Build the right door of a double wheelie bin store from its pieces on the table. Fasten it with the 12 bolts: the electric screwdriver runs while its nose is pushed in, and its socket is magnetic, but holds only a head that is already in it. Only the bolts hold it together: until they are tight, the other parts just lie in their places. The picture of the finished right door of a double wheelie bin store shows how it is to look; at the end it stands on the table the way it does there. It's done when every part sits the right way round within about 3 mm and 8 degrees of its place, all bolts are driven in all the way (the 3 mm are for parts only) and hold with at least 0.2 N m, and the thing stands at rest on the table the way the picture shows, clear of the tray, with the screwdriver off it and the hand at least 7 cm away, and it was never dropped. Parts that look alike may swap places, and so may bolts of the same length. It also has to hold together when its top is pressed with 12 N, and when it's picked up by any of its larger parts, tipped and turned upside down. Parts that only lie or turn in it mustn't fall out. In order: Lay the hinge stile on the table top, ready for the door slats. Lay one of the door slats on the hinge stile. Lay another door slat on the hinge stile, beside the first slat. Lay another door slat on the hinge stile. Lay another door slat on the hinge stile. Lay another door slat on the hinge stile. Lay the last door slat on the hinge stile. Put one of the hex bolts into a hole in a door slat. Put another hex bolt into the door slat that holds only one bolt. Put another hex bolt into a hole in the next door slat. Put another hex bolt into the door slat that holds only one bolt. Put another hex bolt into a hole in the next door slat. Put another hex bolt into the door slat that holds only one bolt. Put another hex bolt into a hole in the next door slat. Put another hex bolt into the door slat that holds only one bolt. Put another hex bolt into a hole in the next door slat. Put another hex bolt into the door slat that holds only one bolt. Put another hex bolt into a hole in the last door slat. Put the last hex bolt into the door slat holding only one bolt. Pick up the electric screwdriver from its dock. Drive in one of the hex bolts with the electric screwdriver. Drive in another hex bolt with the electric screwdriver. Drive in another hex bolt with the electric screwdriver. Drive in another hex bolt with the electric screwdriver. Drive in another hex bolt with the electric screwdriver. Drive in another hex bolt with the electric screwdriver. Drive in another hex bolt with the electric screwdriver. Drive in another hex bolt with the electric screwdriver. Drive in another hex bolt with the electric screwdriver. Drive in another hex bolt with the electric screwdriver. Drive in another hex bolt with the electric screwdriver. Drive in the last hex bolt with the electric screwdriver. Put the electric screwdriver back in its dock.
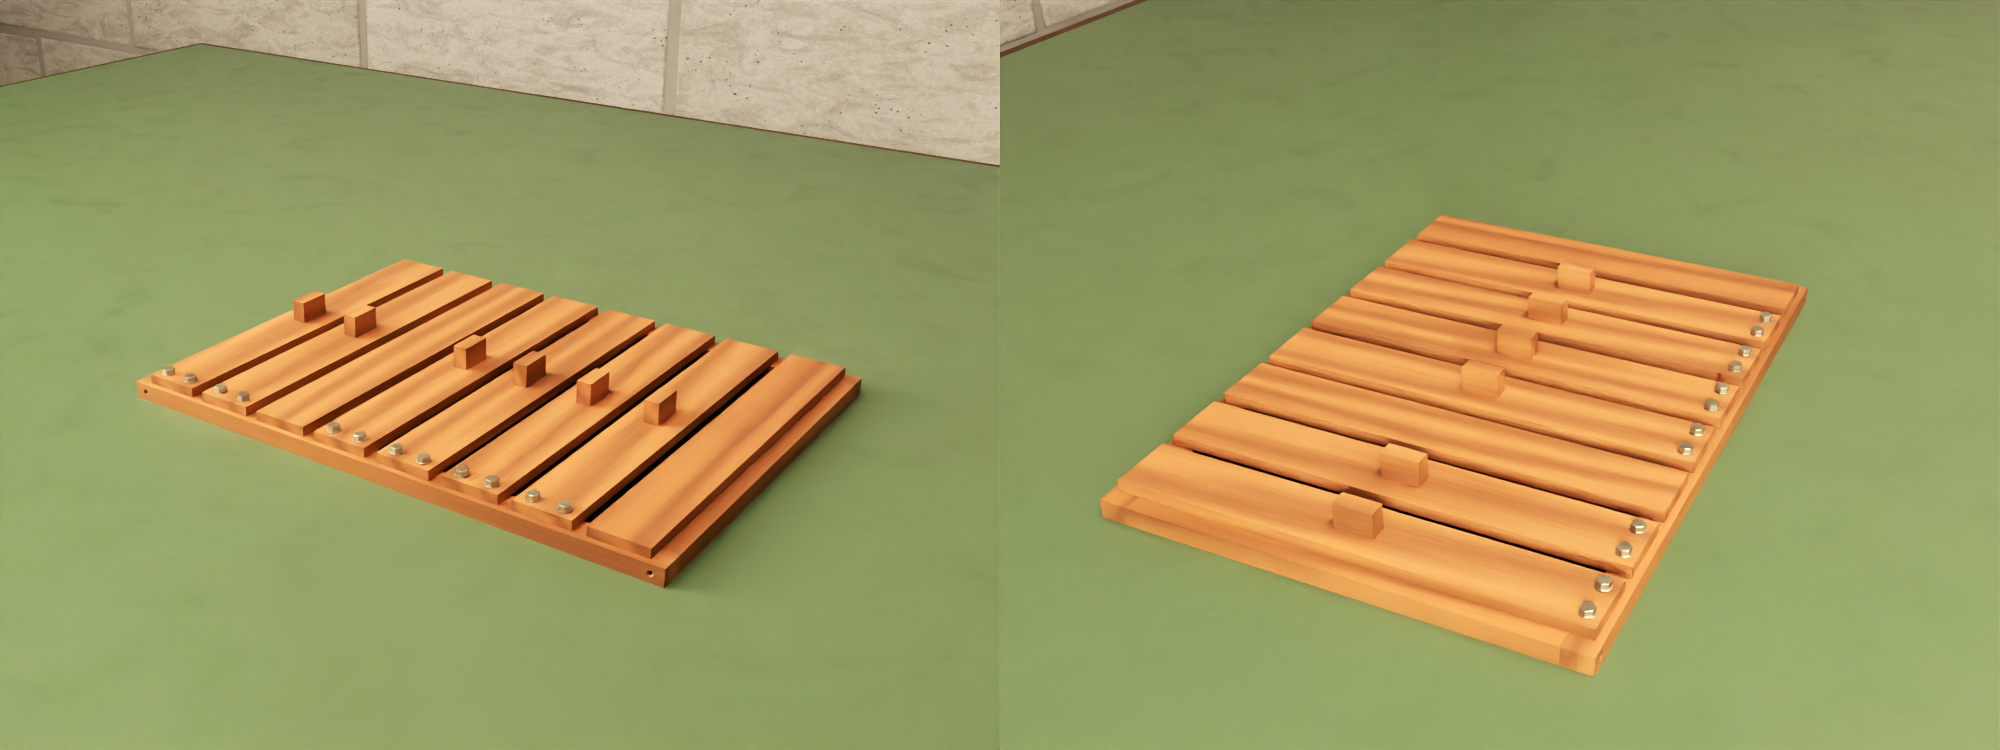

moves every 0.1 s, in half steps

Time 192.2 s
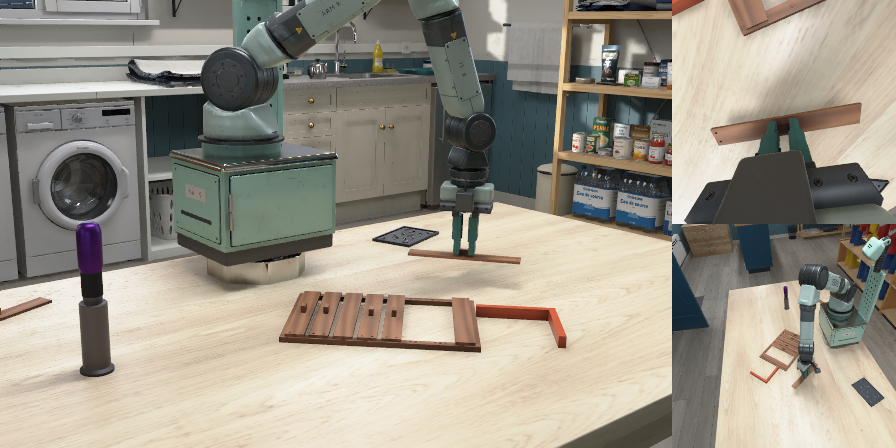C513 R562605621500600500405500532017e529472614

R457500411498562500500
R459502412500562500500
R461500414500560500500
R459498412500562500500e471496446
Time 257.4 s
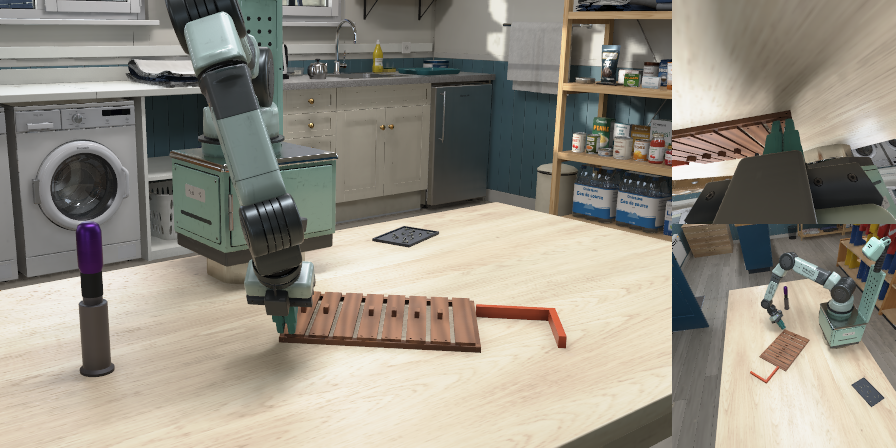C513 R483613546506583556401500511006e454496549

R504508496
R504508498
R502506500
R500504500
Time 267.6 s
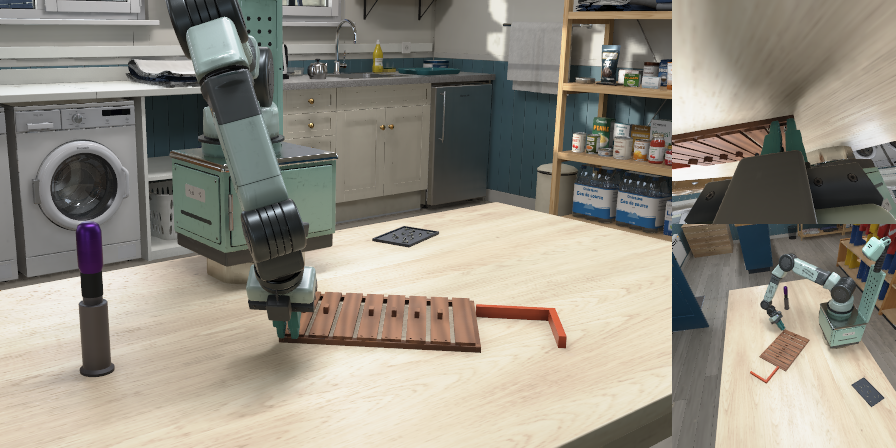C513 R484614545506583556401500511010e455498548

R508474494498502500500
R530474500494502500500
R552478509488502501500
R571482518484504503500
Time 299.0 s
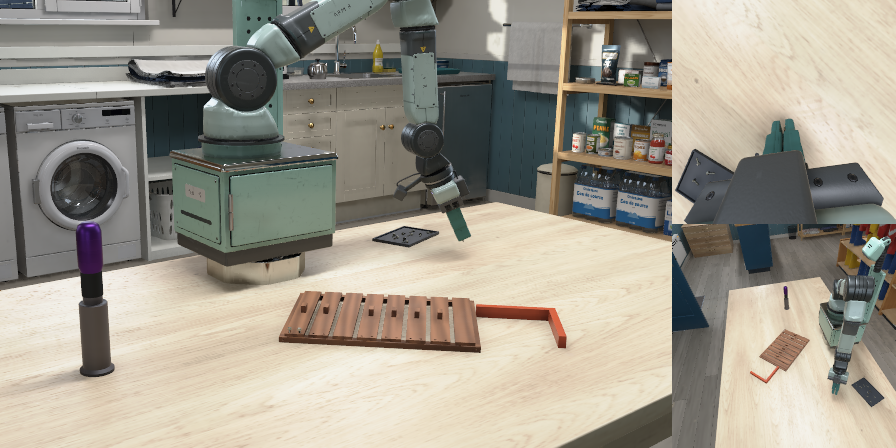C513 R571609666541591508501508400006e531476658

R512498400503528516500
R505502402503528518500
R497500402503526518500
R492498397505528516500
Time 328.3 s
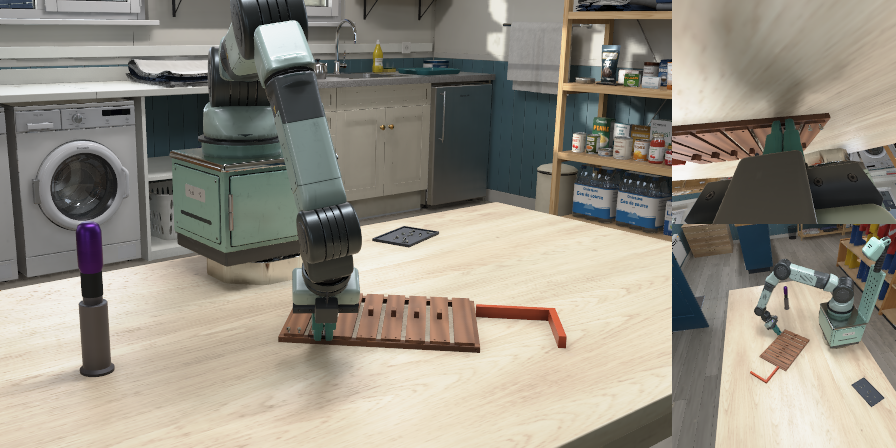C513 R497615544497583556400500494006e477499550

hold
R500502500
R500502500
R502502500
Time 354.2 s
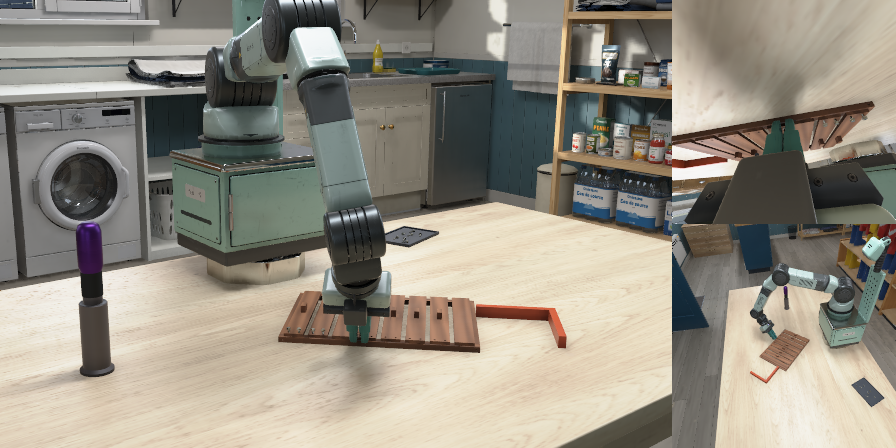C513 R511615542506582556401500512006e488501553

hold
hold
R500502500
R500504500
hold
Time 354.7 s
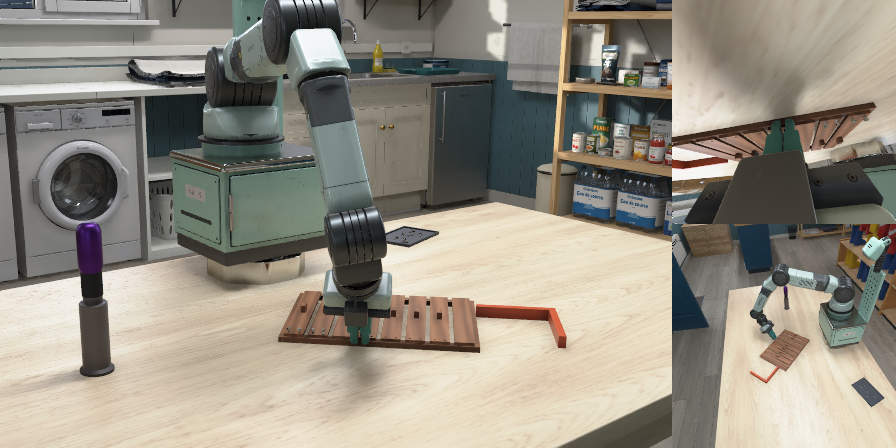C513 R511616542506582556401500512006e488502553

R502502502
hold
hold
R500500500
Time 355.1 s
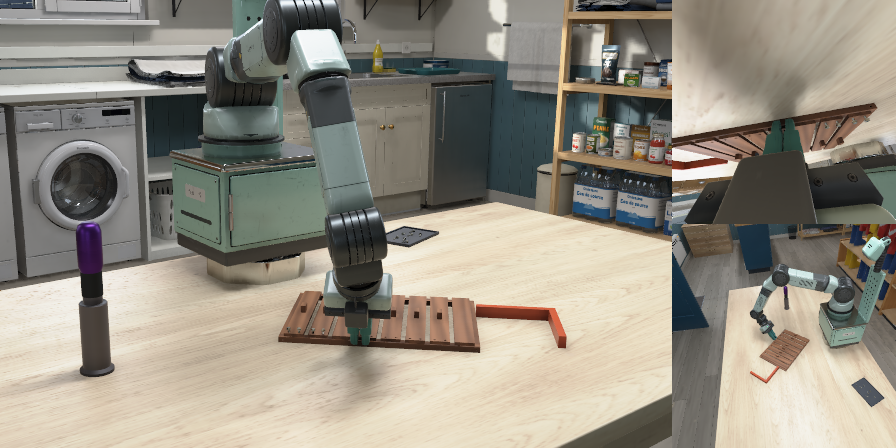C513 R512616542506582556401499512006e488502553

hold
hold
hold
R500500500500500500515
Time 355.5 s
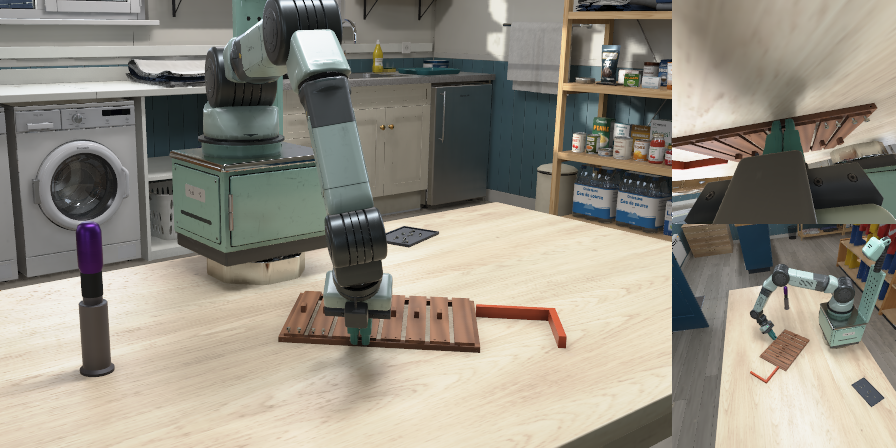C513 R512616542506582556401500512006e488502553

R500500500500500500504
hold
hold
hold
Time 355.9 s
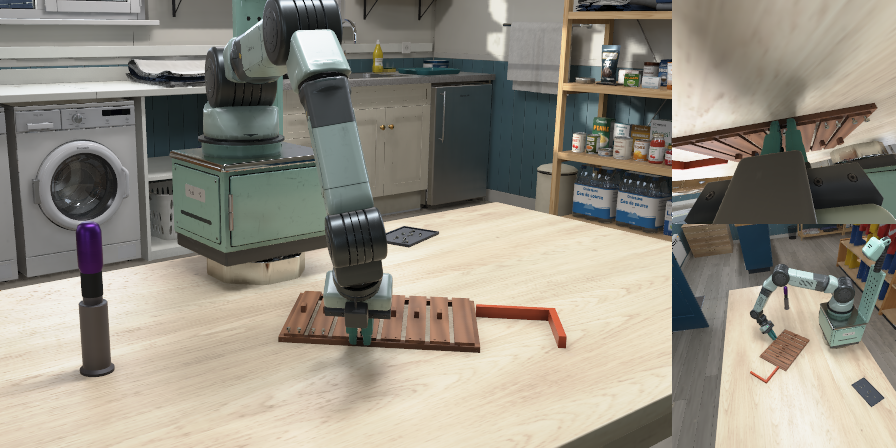C513 R512616542506582556401499512010e488502553

hold
hold
hold
hold
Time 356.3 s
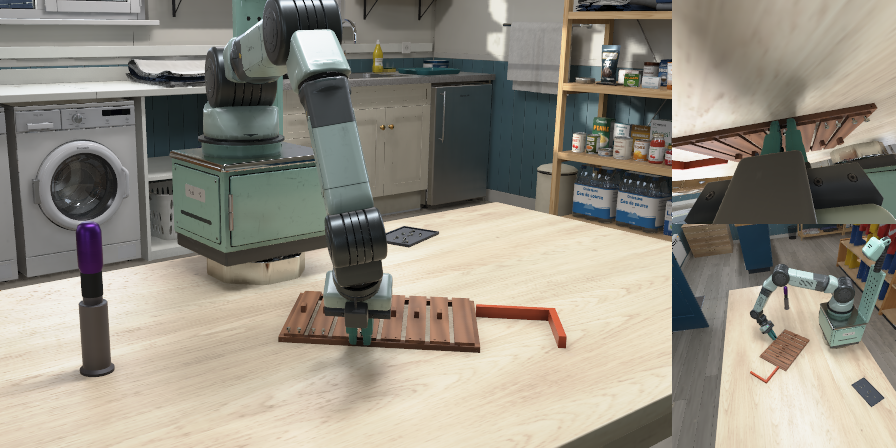C513 R512616542506582556401499512010e488502553

hold
hold
hold
hold
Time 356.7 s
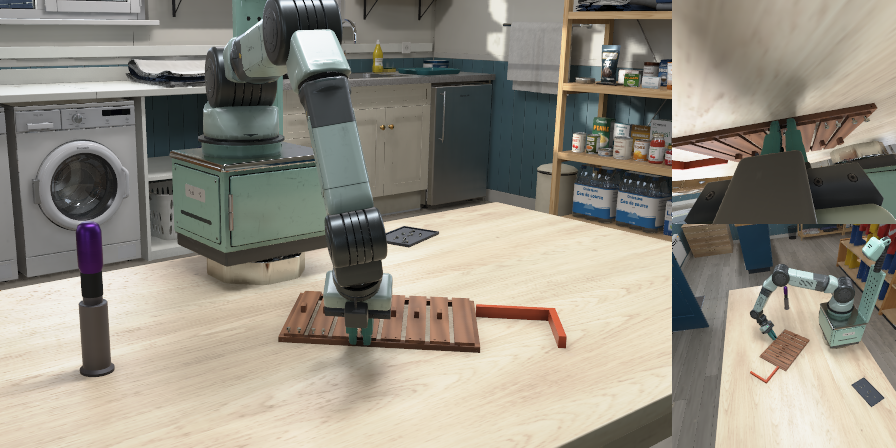C513 R512616542506582556401499512010e488502553

hold
hold
hold
hold
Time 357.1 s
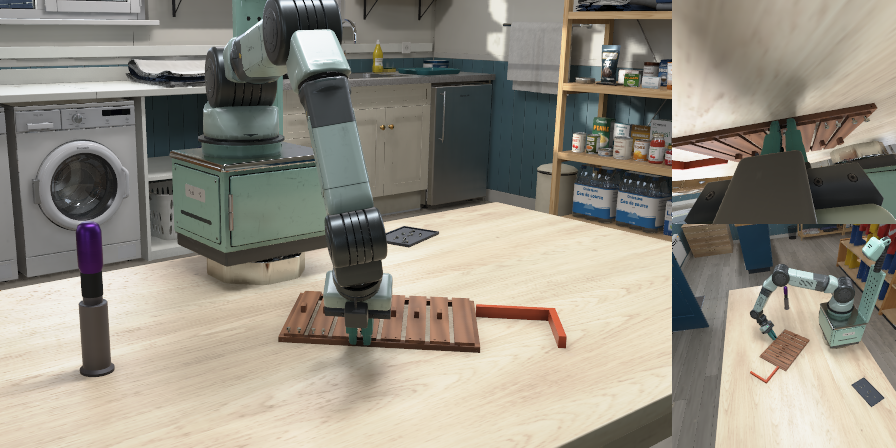C513 R512616542506582556401499512010e488502553

hold
hold
hold
hold
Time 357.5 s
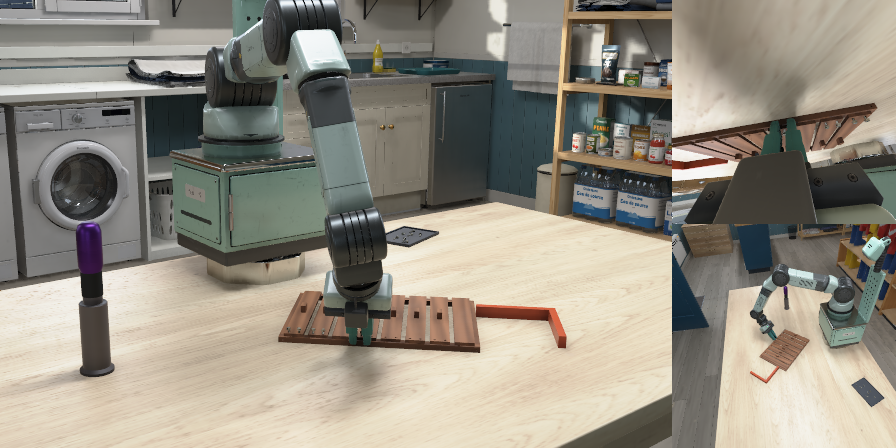C513 R512616542506582556401499512010e488502553

hold
hold
hold
hold
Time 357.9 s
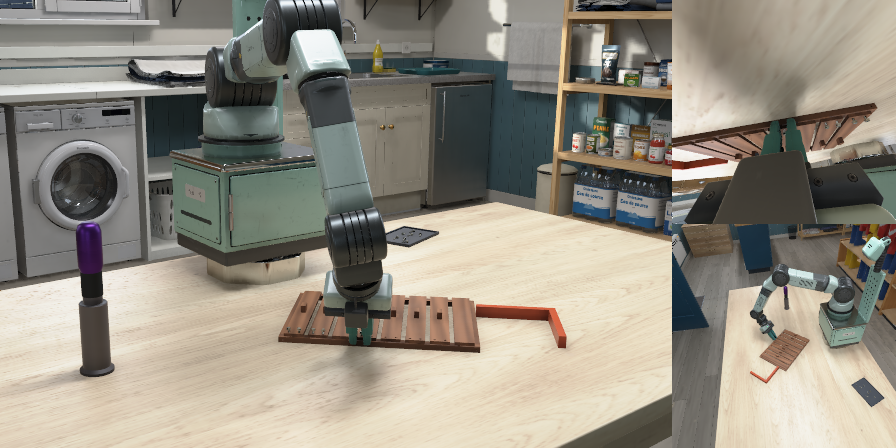C513 R512616542506582556401499512010e488502553

hold
hold
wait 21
R500498500
R500494498
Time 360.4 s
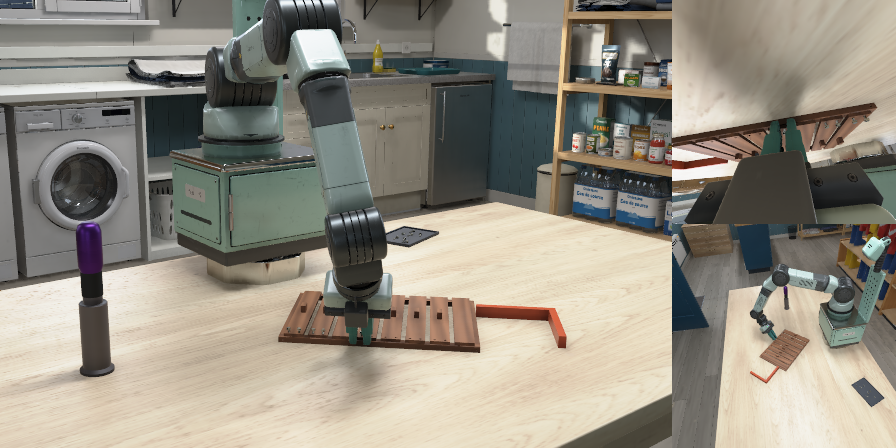C513 R512616542506582556401500512010e488502553

R502486498
R504476498500496498500
R518470507500486492500
R535468520501474484500
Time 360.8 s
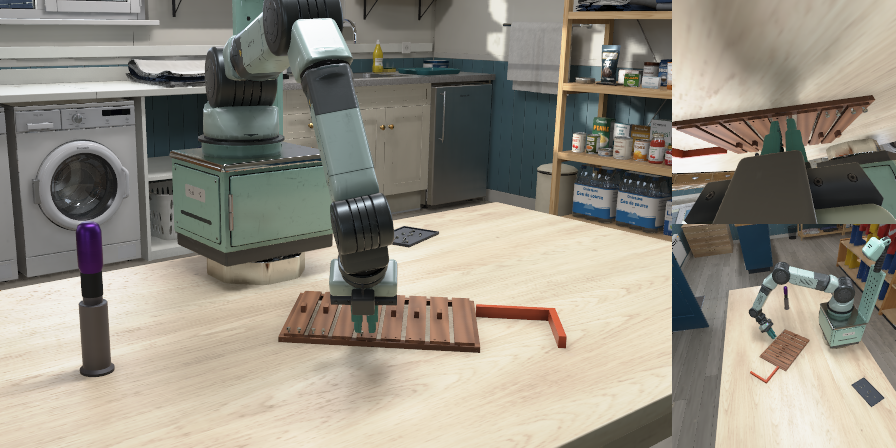C513 R514610543506582557400504505010e488498554

R548474535503460476500
R558482543506450470500
R561490552506446468500
R561494555506448468500
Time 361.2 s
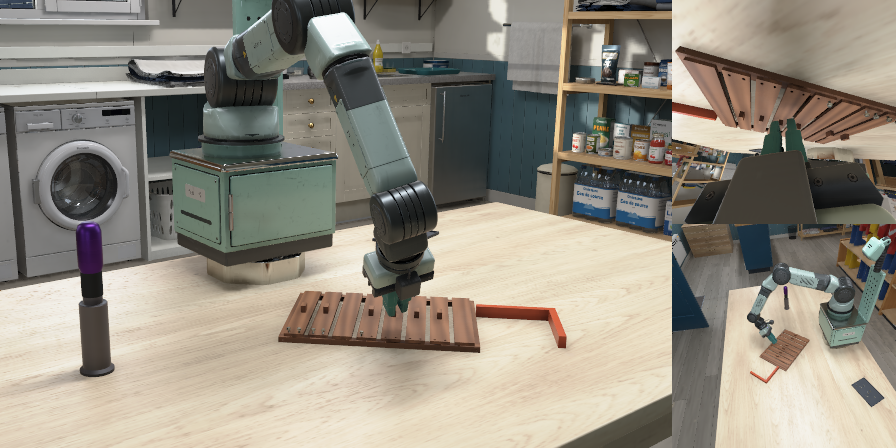C513 R527607553501579561409526468010e492497556

R561496559508448468500
R557498561508448468500
R558500567510446467500
R556498569510446465500
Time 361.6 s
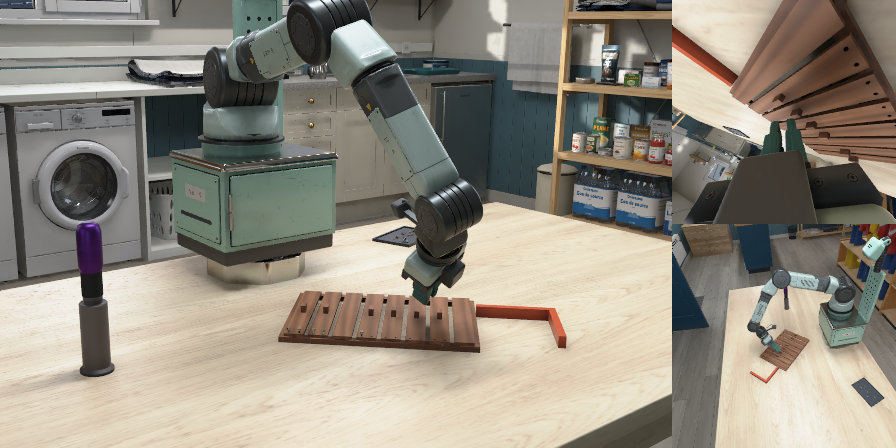C513 R539607567494575566437549439010e498500558

R550498567510448467500
R548498567510446467500
R544498569512446469500
R542498572512448469500
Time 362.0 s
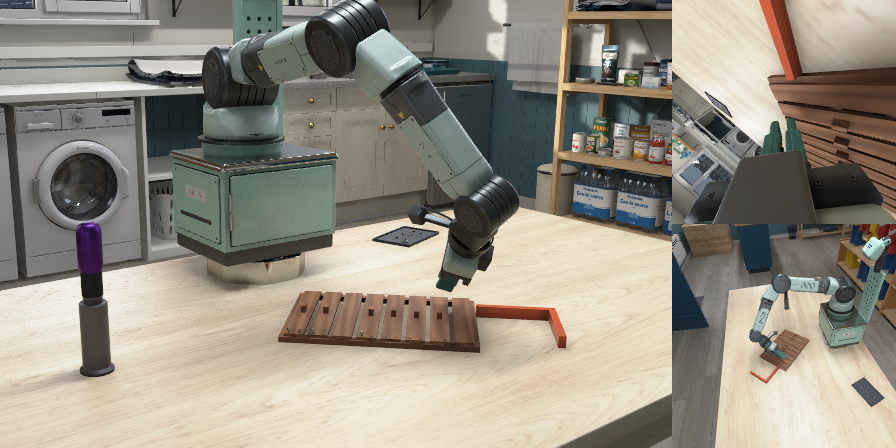C513 R550606582485572568480565427010e505504561

R538500576512448469500
R532500574514448469500
R528502578514448469500
R527502584514446469500
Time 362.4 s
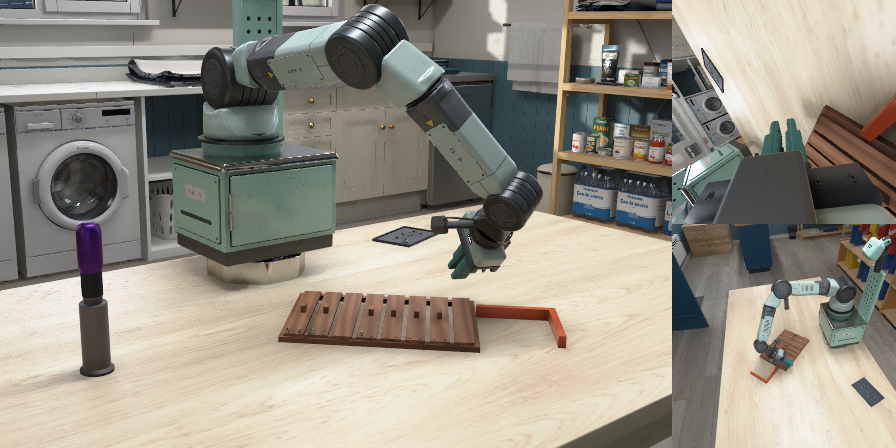C513 R557606599475570567526572435010e513508565

R521502581514446471500
R517500585516444473500
R513498583516446473500
R511496587518446473500
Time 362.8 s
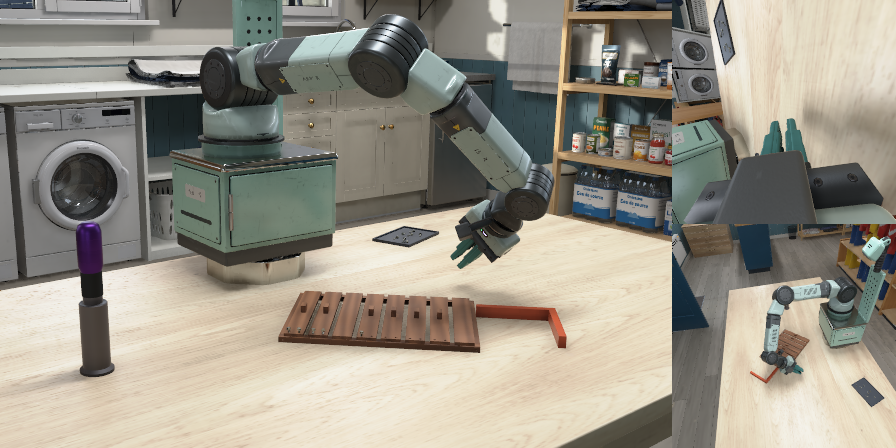C513 R560606618462569562563568463010e521512572

R507496587517446475500
R505496588517446475500
R503498588517444475500
R501502586517444477500
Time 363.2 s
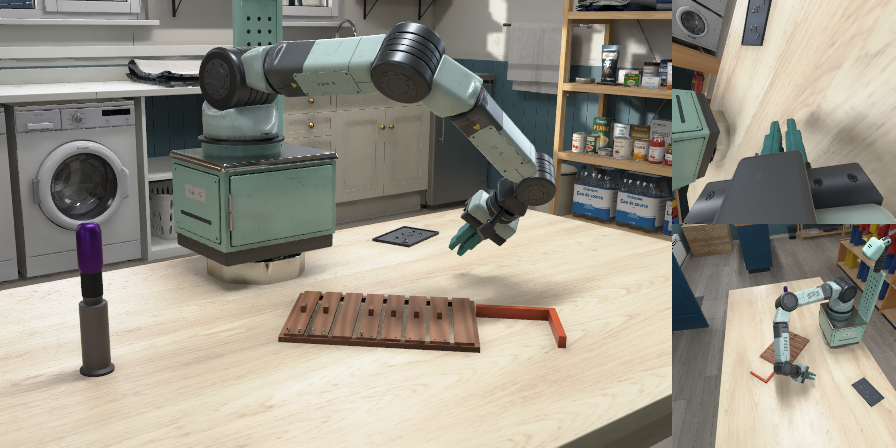C513 R561606637450569552582557504010e530515581

R496504580519446479500
R490504580519444479500
R486502579519442479500
R482502579519442481500
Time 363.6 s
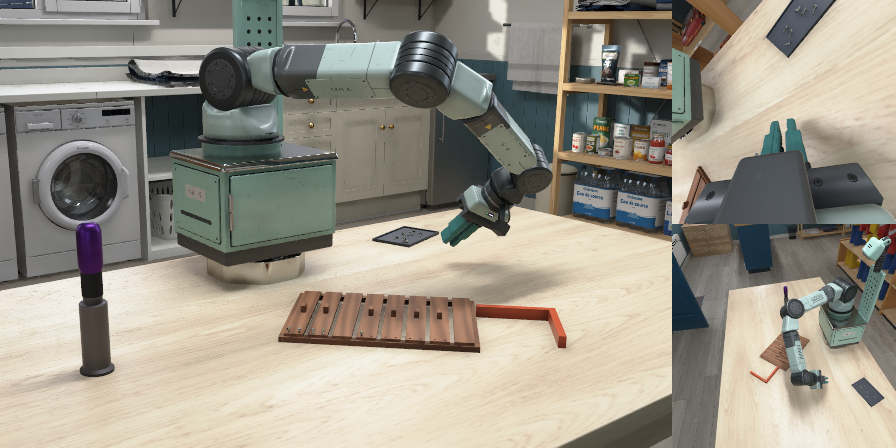C513 R559606655441571539579540547010e538518593

R480502577519442483500
R478500577519442485500e527516560
R474500577519442487500
R470502572519444489500
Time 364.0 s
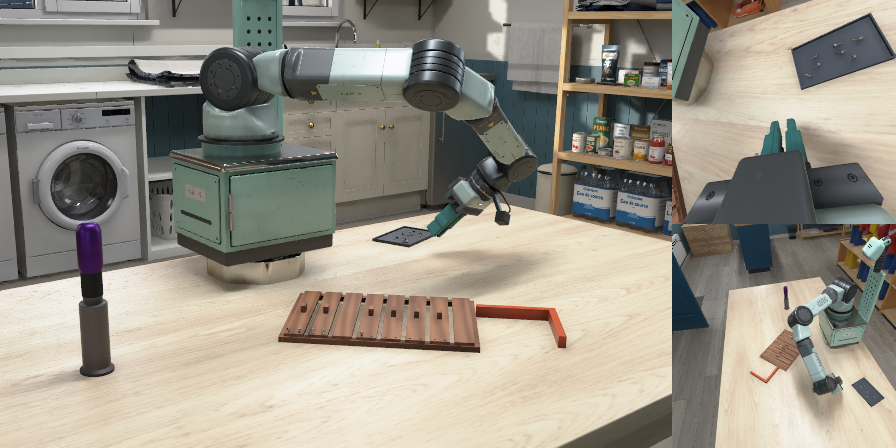C513 R554607671435573521553523582010e544521606

R466504572521442489500
R462506570521440491500
R462508564518444493500
R462512562518446493500
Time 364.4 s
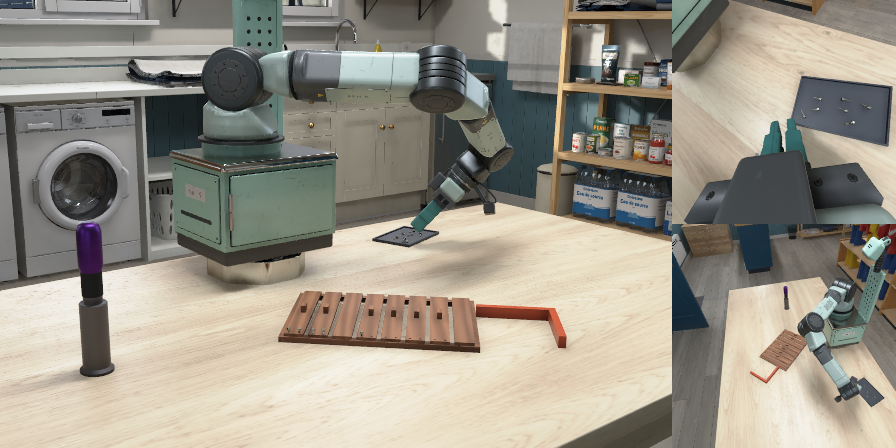C513 R546608686434575503513507599010e548524621

R467512552516452495500
R476510535512466497500
R487508517506482498500
hold
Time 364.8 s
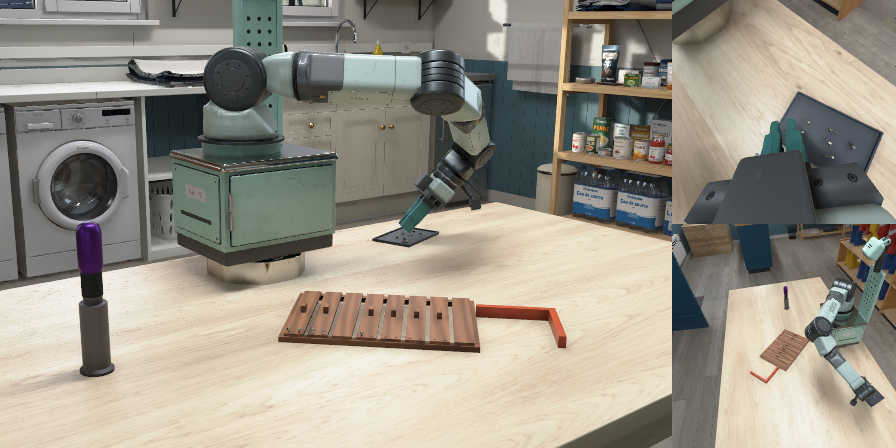C513 R541610693436577494490500600010e549526631

hold
hold
hold
R500500500
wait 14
R500502500
R500510500
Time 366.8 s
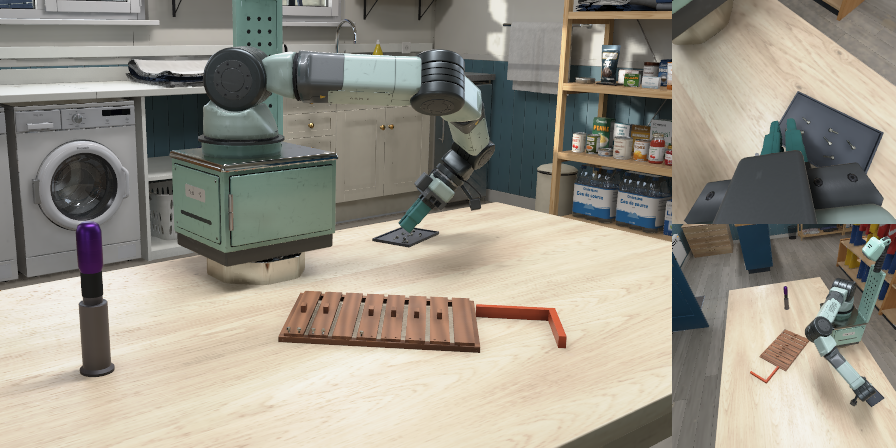C513 R541610693436577494491500600010e549526631

R498520500
R498522500
R498520500
R498516500
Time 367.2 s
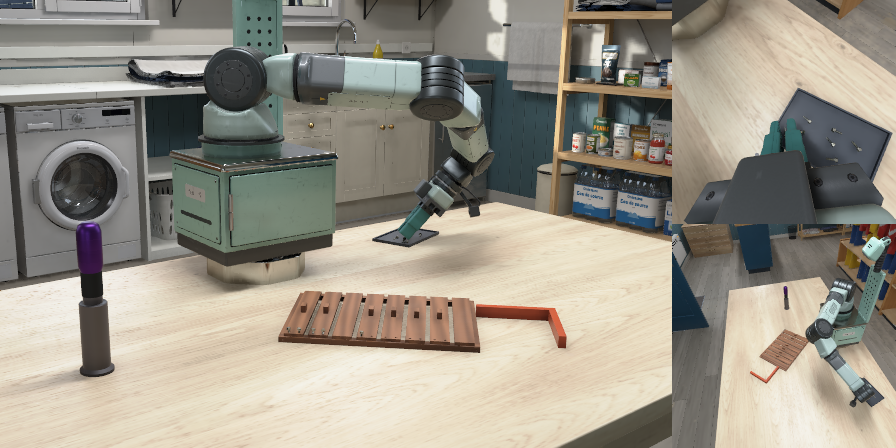C513 R541615693436577494491500600010e549529632

R500510500
R500506500
R500504500
hold
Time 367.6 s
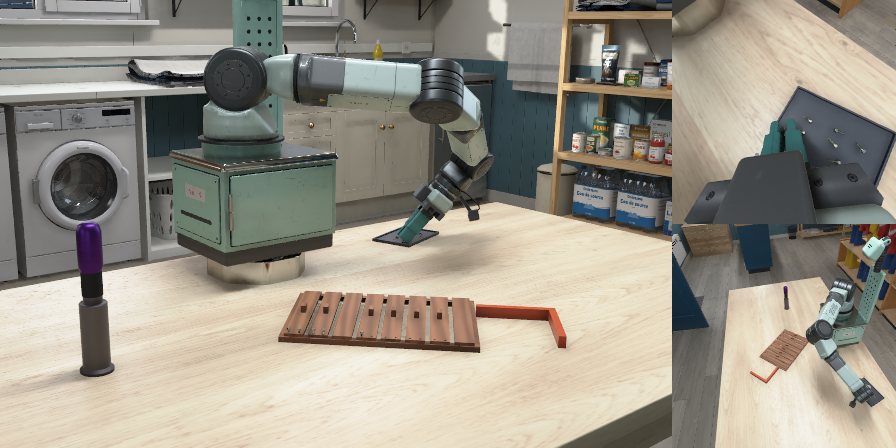C513 R541617693436577494491500600010e549530633

R502502500500500500490
hold
hold
hold
